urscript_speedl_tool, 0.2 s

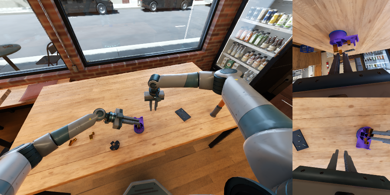R 52 653 501, 0 100 0, -100 1 -10, 23. L -61 676 401, 87 48 10, -11 -1 99, 12. Base. Camera 772, 0 73 69, 100 0 0

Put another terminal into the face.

speedl(in_tool([0.000, 0.000, 0.000, 0.00, 0.00, 0.00]), a=5) # right
rq_move(209) # right
speedl(in_tool([0.018, 0.000, 0.011, 0.00, 0.00, 0.00]), a=5) # left
rq_move(255) # left
set_base([0.000, 0.000, 0.00])
